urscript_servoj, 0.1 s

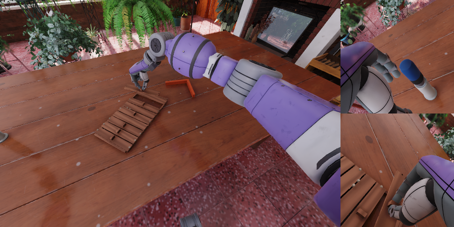R joints 102 22 -68 61 80 -59 -20, 671 -52 91, 0 0 -100, 62 78 0, 0, tips 16 38 123, 16 57 124, 7 45 62, -10 43 56. L joints 92 61 -20 68 56 -87 4, 574 539 247, -2 -5 -100, -96 -27 4, 58, tips 15 -10 124, 21 -83 125, 4 -83 125, -12 -84 122. Torso joints 361. Base. Head -18 50. Camera 178 -24 476, 61 -20 -77, -31 -95 0
servoj([1.7886, 0.3824, -1.1838, 1.0561, 1.3879, -1.0241, -0.3504]) # right
rq_move(255) # right
set_thumb([0.016, 0.038, 0.123]) # right
set_index([0.016, 0.057, 0.124]) # right
set_middle([0.007, 0.045, 0.062]) # right
set_ring([-0.010, 0.043, 0.056]) # right
servoj([1.6006, 1.0584, -0.3556, 1.1838, 0.9724, -1.5160, 0.0774]) # left
rq_move(102) # left
set_thumb([0.015, -0.010, 0.124]) # left
set_index([0.021, -0.083, 0.125]) # left
set_middle([0.004, -0.083, 0.125]) # left
set_ring([-0.012, -0.084, 0.122]) # left
set_torso([0.361])
set_base([0.000, 0.000, 0.0000])
set_head([-0.3197, 0.8740])

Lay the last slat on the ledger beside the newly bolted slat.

servoj([1.7885, 0.3853, -1.1839, 1.0613, 1.3873, -1.0248, -0.3478]) # right
set_thumb([0.016, 0.043, 0.121]) # right
set_index([0.017, 0.051, 0.121]) # right
set_ring([-0.010, 0.042, 0.056]) # right
servoj([1.5967, 1.0613, -0.3532, 1.1904, 0.9750, -1.5164, 0.0802]) # left
set_base([0.001, 0.028, -0.0491])
